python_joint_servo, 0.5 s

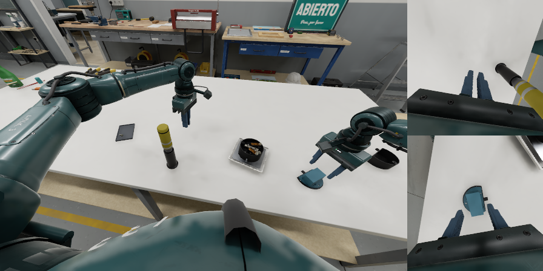R joints 81 64 -92 99 -95 81 -91, 455 -339 83, 0 1 -100, 80 60 0, 55. L joints 86 27 -89 68 91 -94 -60, 549 170 128, -12 1 -99, -97 20 12, 11. Torso joints 350. Base. Camera 109 15 520, 69 13 -71, 18 -98 0
right.servo_j([1.419, 1.110, -1.606, 1.728, -1.658, 1.414, -1.584])
right.gripper.move(0.055)
left.servo_j([1.498, 0.467, -1.545, 1.187, 1.587, -1.633, -1.050])
left.gripper.move(0.011)
torso.move(0.350)
base.move(0.000, 0.000, 0.000)

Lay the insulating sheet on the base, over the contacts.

right.servo_j([1.375, 1.104, -1.622, 1.705, -1.690, 1.365, -1.572])
